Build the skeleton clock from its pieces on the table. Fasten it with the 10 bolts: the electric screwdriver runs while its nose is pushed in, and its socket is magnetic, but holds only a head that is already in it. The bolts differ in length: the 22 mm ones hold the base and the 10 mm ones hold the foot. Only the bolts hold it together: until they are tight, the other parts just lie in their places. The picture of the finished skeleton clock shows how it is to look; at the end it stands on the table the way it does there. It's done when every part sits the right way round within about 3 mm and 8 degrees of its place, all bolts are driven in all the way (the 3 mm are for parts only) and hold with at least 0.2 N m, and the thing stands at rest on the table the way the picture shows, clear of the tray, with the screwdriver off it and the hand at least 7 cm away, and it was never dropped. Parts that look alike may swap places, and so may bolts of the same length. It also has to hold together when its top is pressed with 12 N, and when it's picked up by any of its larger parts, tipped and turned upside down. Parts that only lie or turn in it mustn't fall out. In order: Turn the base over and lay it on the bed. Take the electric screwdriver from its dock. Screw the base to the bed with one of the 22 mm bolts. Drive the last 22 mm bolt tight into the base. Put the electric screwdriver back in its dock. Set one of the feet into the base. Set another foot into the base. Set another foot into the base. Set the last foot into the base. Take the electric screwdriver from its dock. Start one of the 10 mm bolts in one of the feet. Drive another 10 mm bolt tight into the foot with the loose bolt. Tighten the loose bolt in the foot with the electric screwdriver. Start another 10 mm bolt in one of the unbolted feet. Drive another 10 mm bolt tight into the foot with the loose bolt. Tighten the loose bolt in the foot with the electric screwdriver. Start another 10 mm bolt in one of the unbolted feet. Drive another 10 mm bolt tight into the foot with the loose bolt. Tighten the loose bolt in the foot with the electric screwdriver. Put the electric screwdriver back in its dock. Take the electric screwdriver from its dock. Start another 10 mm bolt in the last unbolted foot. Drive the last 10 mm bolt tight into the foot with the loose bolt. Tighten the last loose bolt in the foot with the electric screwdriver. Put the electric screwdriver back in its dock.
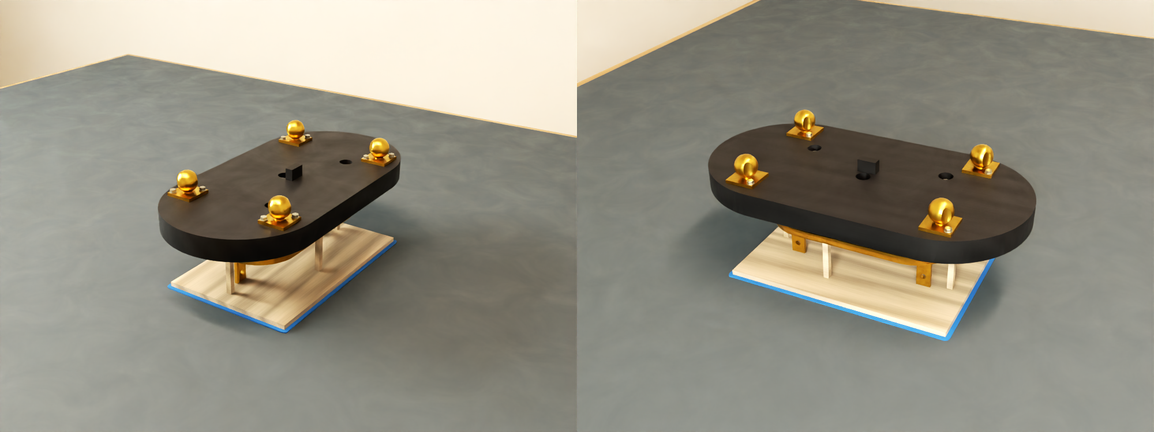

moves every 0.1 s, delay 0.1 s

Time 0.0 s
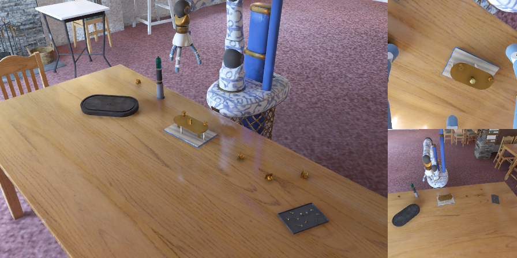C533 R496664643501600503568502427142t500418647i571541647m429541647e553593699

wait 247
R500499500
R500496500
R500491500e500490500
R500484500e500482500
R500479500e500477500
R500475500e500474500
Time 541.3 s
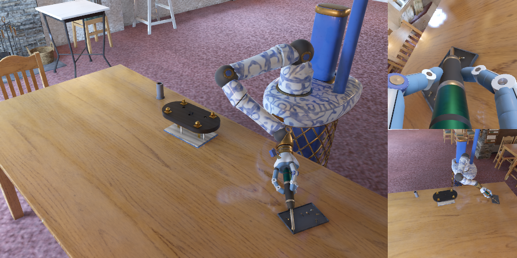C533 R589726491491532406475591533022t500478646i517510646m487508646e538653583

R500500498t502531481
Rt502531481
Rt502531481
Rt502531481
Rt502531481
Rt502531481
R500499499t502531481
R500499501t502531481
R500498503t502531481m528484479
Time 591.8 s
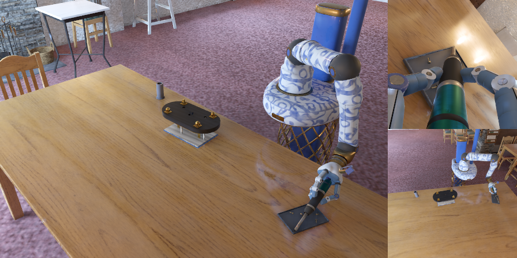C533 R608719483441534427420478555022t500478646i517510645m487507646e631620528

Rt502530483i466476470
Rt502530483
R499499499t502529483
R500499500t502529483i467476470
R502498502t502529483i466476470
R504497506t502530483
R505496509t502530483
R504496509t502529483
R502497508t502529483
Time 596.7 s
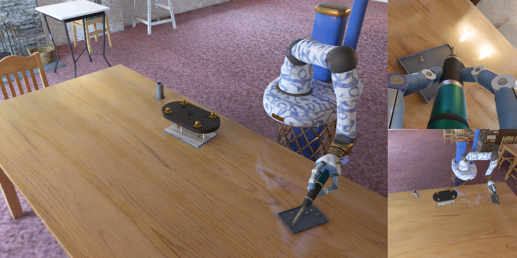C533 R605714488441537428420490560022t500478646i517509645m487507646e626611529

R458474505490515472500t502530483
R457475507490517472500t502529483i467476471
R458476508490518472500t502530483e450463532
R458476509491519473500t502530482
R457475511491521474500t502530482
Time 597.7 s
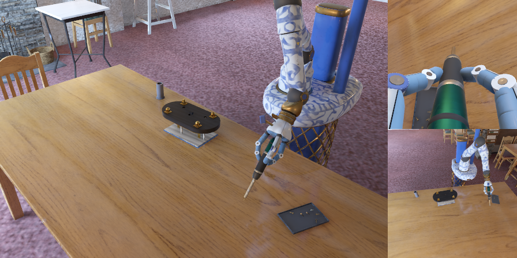C533 R565694501452571449509562578022t500478646i517509645m487508646e584572565

R466480522496524480500t502530482
R467482525497524481500t502530482i467477471m530483475
R470483524497523483500t502530482e508488519
R474483522497522486500t502530482e495493523
R475485524498522487500t502530482
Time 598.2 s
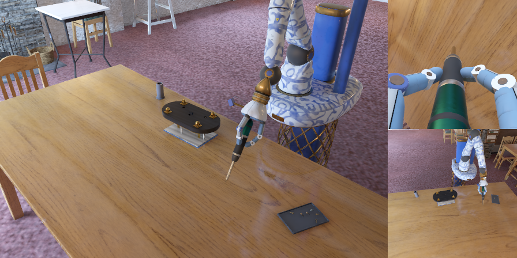C533 R550684513462584462564554555022t500478646i517509645m487508646e587563581

R475486528499522486500t502530482
R477486531500523486500t502530482
R478487533500523486500t502530482
R479487534500523487500t502530482
R480488535501523488500t502530482i466477471
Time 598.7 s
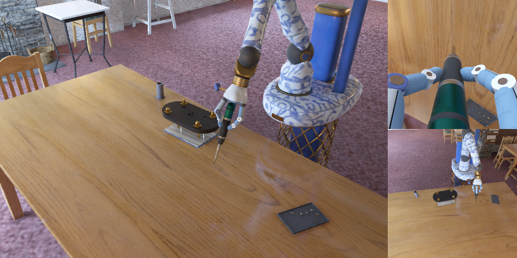C533 R539675527471592474592534518022t500478646i517509645m487508645e580561598

R482489535502523489500t502530482
R483489535502523490500t502530482
R483490537503523490500t502530482m530482475
R484491538503523491500t502530482
R484492537503522492500t502530482i466478471
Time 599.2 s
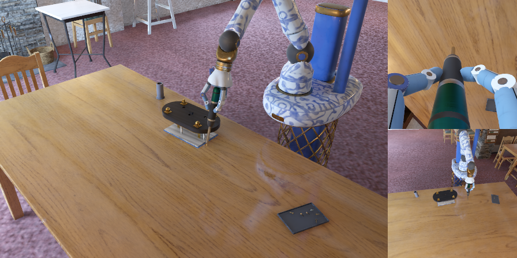C533 R529668545481597486596515475022t500478646i517509645m487508645e580560607

R485492537504522492500t502530482
R485492538504522493500t502530482
R485492537504521494500t502530482i465477470
R486494537505521494500t502530482
R487500536505521494500t502530482
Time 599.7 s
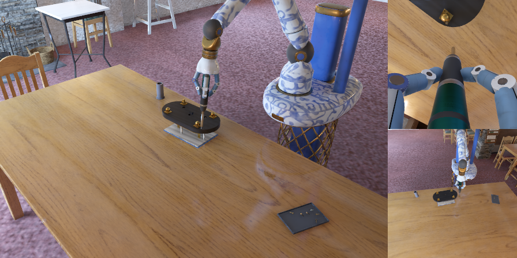C533 R520663563491600497578505437021t500478646i517509645m487507645e580560611

R488506532505518496500t502530482
R490511524504514498500t502530482
R494512516503509498500t502530482
R497510509502504499500t502530482i465477469
R499506503501502500500t502530482
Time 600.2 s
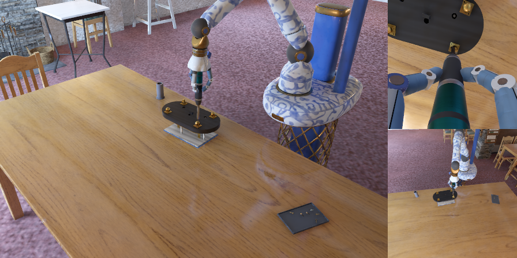C533 R513666578500600505556504417021t500478646i517509645m487507645e574563613

R500502501t502530482
Rt502530482i465477470
Rt502530482
Rt502530482
Rt502530482
Rt502530482
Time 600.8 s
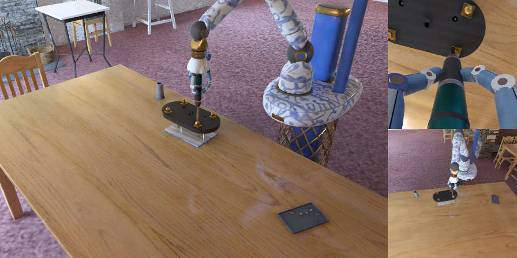C533 R513669579500600506554505416021t500478646i517509645m487507645e573564613

Rt502530482
Rt502530482
Rt502530482
Rt502530482
Rt502530482
Rt502530482
Rt502530482m530483476
Rt502530482
Rt502530482
Rt502530482
Rt502530482
Rt502530482
Rt502530482
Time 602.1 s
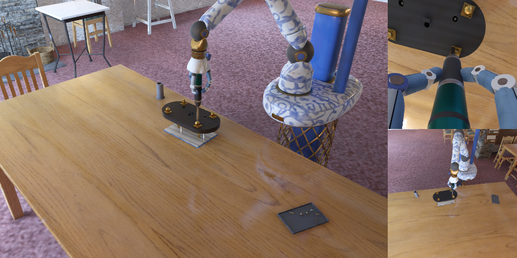C533 R513669579500600506554505416021t500478646i517509645m487507645e573564613

Rt502530482
Rt502530482
Rt502530482
Rt502530482
Rt502530482i465477469
Rt502530482
Rt502530482
Rt502530482
Rt502530482
Rt502530482
Rt502530482
R500500499t502530482
R500501498t502530482
R499502499t502530482
R499503499t502530482
R500502499t502530482
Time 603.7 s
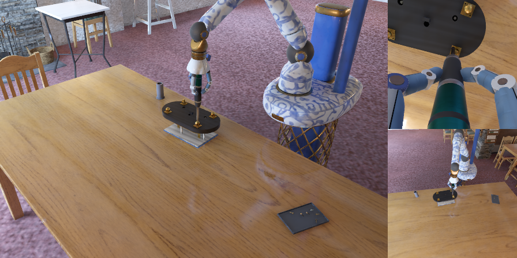C533 R513669578500600506554505416021t500478646i517510645m487507645e573564612

R500501499t502530482
R500501500t502530482
R500501500t502530482
Rt502530482
Rt502530482
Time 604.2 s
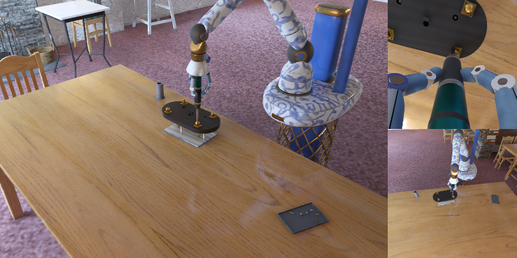C533 R512671578500600506554505416021t500478646i517509645m487507645e572565612

R500499500t502530482
Rt502530482
Rt502530482
Rt502530482
Rt502530482m529483476
Rt502530482
Rt502530482
Rt502530482
Rt502530482
Rt502530482
Rt502530482
Rt502530482
Rt502530482
Rt502530482
Rt502530482
Rt502530482
Rt502530482
Rt502530482
Rt502530482
Rt502530482
Rt502530482
Rt502530482
Rt502530482
Rt502531482
Rt502531482
Rt502530482
Rt502530482
Rt502530482
Rt502531482
Rt502531482
R501499501t502530482
Rt502530482
Rt502530482
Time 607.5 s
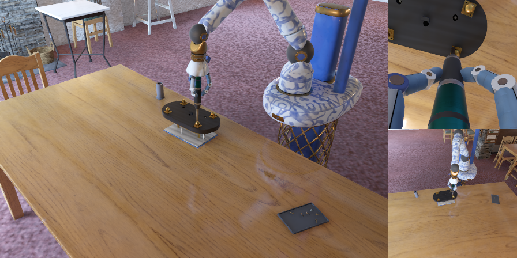C533 R512671578500600506554505416021t500478646i517510645m487507645e572565612

R500500500t502531482
R500502500t502531482
R500503500t502531482
R500502500t502530482
R500504500t502530482m529483477
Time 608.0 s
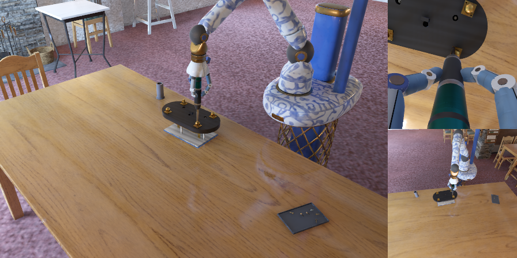C533 R512672578500600506554505416021t500478646i517510645m487507645e571565612

R500505500t502530482
R500504500t502530482i466477470
Rt502529483i466477471
R500503499t502529483
Rt502530483
